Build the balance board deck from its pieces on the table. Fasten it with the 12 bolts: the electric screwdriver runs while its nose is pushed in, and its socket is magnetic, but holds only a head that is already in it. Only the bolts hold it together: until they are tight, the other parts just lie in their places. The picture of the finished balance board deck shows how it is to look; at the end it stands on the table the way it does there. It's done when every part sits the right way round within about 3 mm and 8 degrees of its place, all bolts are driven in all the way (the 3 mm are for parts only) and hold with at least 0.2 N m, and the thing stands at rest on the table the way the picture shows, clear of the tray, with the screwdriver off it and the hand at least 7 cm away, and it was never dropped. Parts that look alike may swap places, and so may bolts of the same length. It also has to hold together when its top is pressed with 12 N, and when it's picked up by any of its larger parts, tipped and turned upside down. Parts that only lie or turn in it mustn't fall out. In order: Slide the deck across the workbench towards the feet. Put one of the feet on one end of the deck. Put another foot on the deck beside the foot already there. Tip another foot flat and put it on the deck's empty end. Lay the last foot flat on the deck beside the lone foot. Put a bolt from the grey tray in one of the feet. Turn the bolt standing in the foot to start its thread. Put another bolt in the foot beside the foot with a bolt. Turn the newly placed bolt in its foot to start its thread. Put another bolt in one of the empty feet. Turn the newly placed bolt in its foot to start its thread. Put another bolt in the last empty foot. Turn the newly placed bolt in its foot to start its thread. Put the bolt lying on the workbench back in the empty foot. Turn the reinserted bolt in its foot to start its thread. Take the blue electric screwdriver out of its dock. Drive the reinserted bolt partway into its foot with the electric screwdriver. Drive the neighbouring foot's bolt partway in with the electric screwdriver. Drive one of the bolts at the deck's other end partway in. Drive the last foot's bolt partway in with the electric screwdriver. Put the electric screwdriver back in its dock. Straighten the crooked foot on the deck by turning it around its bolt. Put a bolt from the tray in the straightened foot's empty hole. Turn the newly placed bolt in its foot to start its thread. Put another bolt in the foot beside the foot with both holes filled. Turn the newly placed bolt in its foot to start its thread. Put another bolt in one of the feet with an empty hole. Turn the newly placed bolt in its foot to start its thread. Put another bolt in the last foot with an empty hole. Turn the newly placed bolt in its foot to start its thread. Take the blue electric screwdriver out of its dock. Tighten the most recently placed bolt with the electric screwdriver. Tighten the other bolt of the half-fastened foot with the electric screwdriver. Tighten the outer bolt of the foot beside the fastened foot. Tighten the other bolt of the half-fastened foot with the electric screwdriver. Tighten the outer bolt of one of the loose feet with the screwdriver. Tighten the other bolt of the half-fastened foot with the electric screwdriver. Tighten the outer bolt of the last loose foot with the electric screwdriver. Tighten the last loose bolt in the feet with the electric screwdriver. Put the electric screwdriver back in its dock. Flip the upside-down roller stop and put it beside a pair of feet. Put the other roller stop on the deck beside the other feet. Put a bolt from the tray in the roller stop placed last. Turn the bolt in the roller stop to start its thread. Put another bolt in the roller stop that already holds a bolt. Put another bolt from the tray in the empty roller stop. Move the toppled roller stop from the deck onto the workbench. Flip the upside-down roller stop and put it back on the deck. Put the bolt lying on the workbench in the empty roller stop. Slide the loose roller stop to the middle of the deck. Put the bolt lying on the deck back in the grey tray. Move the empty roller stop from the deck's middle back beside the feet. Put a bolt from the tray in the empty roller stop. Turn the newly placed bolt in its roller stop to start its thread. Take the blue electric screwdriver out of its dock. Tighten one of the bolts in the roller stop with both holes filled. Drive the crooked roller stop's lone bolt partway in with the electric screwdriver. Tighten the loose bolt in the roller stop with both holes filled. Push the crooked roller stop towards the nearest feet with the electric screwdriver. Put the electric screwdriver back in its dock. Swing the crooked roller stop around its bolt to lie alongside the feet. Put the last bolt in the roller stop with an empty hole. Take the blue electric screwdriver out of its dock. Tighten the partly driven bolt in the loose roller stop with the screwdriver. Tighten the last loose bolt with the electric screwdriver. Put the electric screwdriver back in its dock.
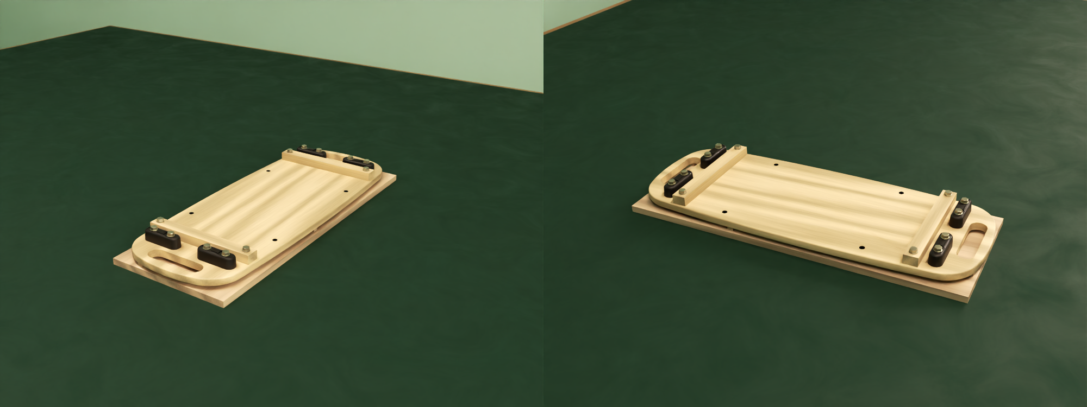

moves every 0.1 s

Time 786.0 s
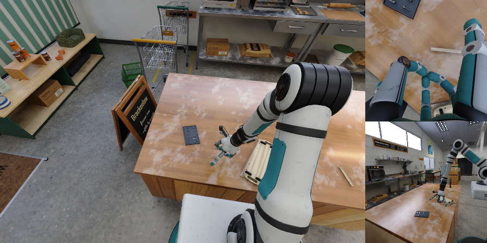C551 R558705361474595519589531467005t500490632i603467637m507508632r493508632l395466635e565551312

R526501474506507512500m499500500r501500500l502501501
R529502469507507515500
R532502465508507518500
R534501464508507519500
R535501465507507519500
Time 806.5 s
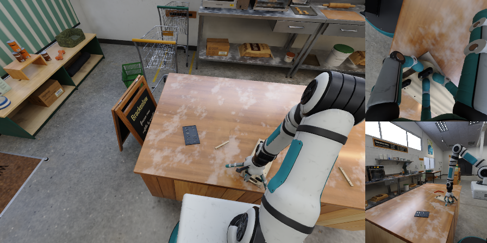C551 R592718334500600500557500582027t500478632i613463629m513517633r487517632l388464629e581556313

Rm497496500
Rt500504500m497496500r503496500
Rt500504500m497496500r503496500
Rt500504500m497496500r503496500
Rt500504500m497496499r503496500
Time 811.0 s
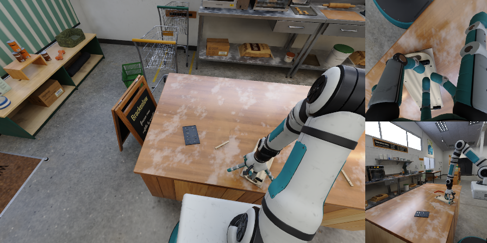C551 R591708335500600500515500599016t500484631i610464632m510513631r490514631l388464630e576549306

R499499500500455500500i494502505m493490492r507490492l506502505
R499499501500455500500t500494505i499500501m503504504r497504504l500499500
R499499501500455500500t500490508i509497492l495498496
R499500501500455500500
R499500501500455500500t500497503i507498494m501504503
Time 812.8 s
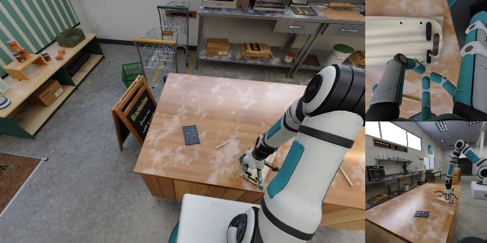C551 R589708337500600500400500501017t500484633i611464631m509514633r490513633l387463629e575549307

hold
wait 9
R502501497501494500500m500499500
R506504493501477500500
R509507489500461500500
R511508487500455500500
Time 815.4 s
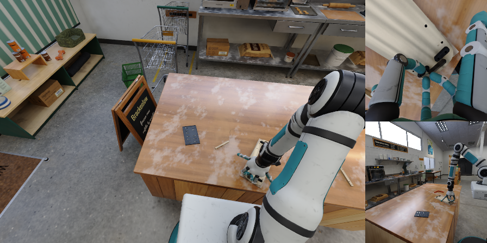C551 R594715331500600500425500434016t500484633i611464631m509513633r490513633l387463629e581553309

R500503499
hold
R500500499
Ri502499498m499499500r501499500
Rt500504500m497497500r503496500
Rt500505500m497496500
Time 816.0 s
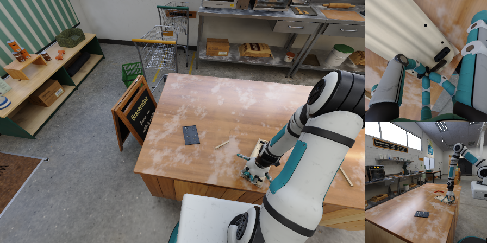C551 R594716331500600500425500434012t500486633i612463630m508511633r492512633l387463629e582554310

Rt500505500i501500499m497496500r503496500
Rt500505500m497495500r503495500
Rt500505500m496496499r503495499
Rt500503500m496495501r504495500
Rt500501499i501500499m498499498r502499498
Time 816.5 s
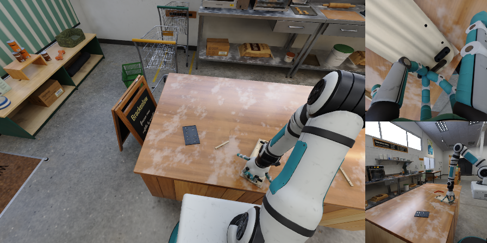C551 R594716331500600500425500434002t500490634i611464631m505507635r494507635l387463629e582554310

Rt500501498i499500500l502501502
Ri499500501m500500497l503501502
Rr501499498l503501503
Ri501500499l503501503
Rl504501503
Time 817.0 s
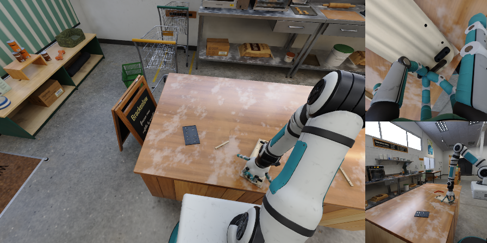C551 R594716331500600500425500434003t500490633i609465633m506507633r494508633l391464632e582554310

Rr500498499l501501501
Ri498500501m500499500
Ri497501502l501501501
R501499500r501499499l502500501
R501499501500512500500
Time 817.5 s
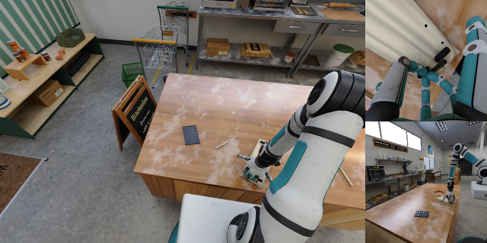C551 R594716331500600500424500435003t500490633i606466635m506507633r493508633l394466635e582554310

R501500500500533500500i499500501l501500501
R500500499500548500500
R499500499500553500500
R499499499500553500500l500500499
R500499499500553500500l498500498
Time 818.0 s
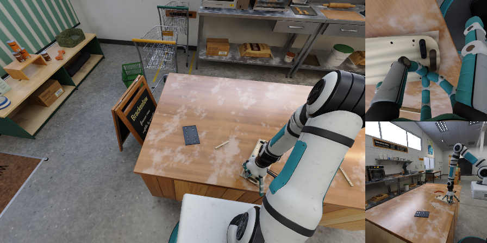C551 R594716331500600500402500520003t500490633i605466635m506507633r494508633l394466635e582554310

R500500499500553500500l499500499
R500500499500552500500t500502498l501500500
R500499499500551500500l502500501
R500499499500551500500
R500500499500551500500
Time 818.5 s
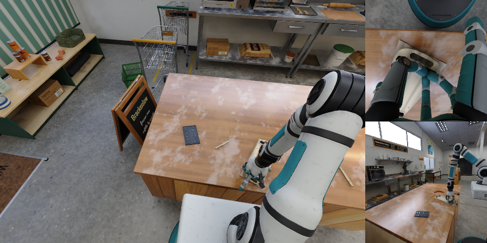C551 R594716331500600500452500588003t500491632i605466635m506507633r494508633l395466635e581554310

R500500500500551500500
R500500500501551500500
R500500499501551500500t500501500
R500500499500551500500
R500500499500551500500
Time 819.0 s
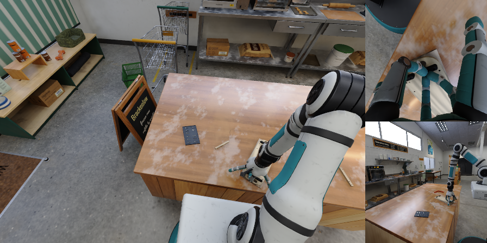C551 R594716332501600500553500585003t500491632i605466635m506507633r494508633l395466635e581554310

R499500499500551500500
R500500499500551500500
R500500499500551500500
R500500499501551500500m499500499
R500500499501551500500
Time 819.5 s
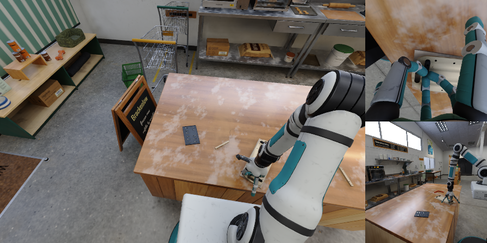C551 R594716332501600500600499506003t500491632i605466635m506507633r494508633l395466635e581554310

R500499499500552500500
R500499499500552500500r501498498
R500500500500553500500
R500500500500554500500
R500500499500554500500
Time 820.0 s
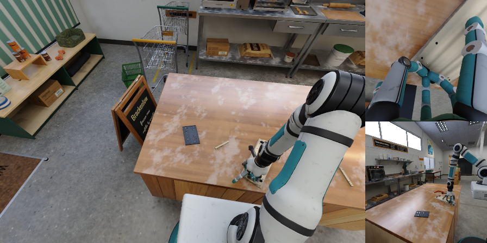C551 R594716332500600500559500419003t500491632i605466635m506508633r494508633l395466635e581554310

R501500499500553500500m498499500r501498499
R501500499500553500500
R500500499500552500500
R500499499500535500500m500500499r501499500
R500498499t500499500r500500499
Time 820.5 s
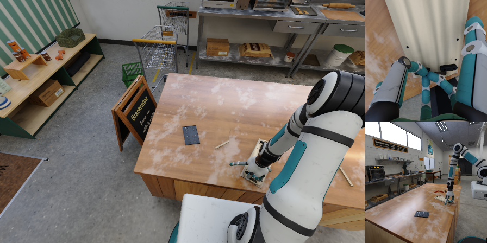C551 R594716332499600500483499402003t500491632i605466635m506508633r493508634l395466635e582554310

R500497499500487499500m501501499r500501499
R500497499501466499500t500499500m501501500
R500496499501454500500t500499500r499502500
R500494499500450500500t500497500i502499498m502503500r498503500l498499499
R500493499500450500500t500493500i505499496m504506500r496505500l495499497
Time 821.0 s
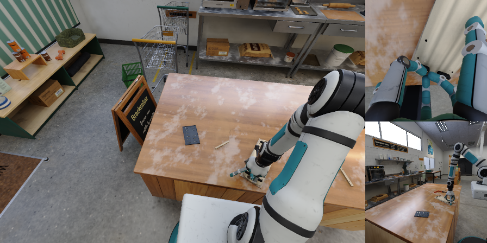C551 R594714332501600500551500414008t500488632i606465635m507510632r492510633l394465634e581553309

R500492499500450500500t500499500i506498495m500501500r500501500l494498496
R500492500500450500500t500497500m501502500r499502500l496499496
R500493500500449500500i503499497m501501500l498499498
R499495500500449500500t500497501l497499497
R498496501500450500500l497499498
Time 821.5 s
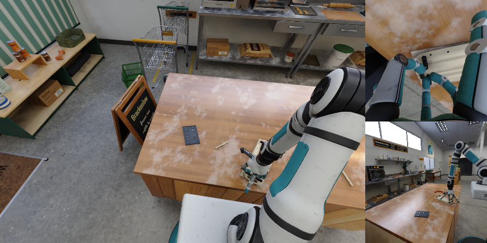C551 R593711332501600501600499491016t500484632i612464630m510513632r491513633l390464631e579550306

R498497502500450500500i501500499l496499497
R498498502500450500500l498500498
R498498502500450500500
R498497502500450500500
R498497502500450500500l498499498
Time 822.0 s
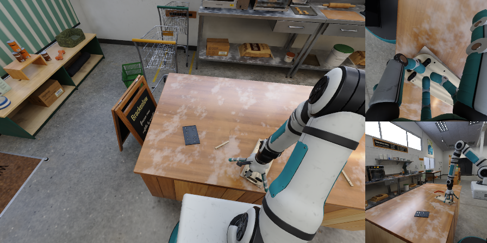C551 R592710334500600501566499575016t500483633i612464629m510513632r491513633l390464632e578550306

R497498502500450500500
R498498502500449500500
R498498502500449500500l499500499
R498498502500450500500
R498498502500450500500
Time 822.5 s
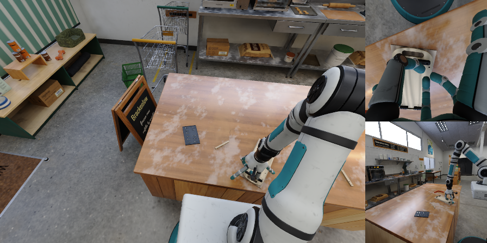C551 R591709335500600501487499599016t500483633i612464629m510513632r491513633l388464630e577549306

R498498502500450500500l498499498
R497498501500450500500
R497498501500450500500l498499498
R498498502500450500500
R499498502500454500500
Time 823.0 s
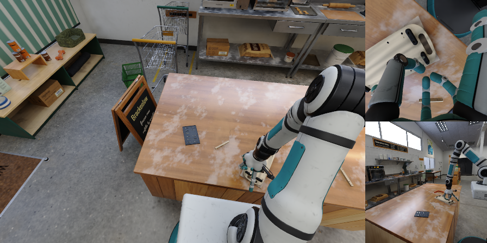C551 R590708337500600500408500540016t500483633i612464629m510513632r491513633l387463629e576549307

R499498502500459500500
R499498501500470500500
R499498500500481500500
R500499499501491500500
R500499499
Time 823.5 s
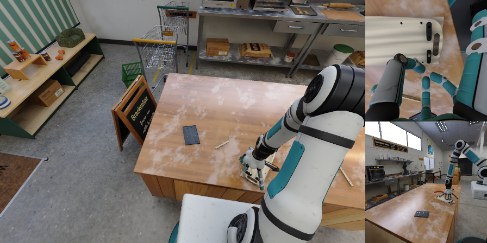C551 R589708337500600500400500501016t500483633i612464629m510513632r491513633l387463629e575549307

R500499499500500500500
hold
hold
hold
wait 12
R501500498500495500500t500501500
